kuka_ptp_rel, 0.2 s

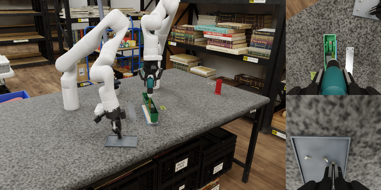R joints 33 54 54 107 -72 55 -68, 551 -276 30, 14 18 -97, -80 60 0, 2. L joints 25 41 -33 68 21 76 -28, 478 -36 223, 0 0 -100, -47 -88 0, 37. Camera 1412 -773 628, -75 55 -37, 59 81 1

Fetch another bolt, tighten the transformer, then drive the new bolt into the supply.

R: GRIP(0.0)
L: GRIP(27.0)
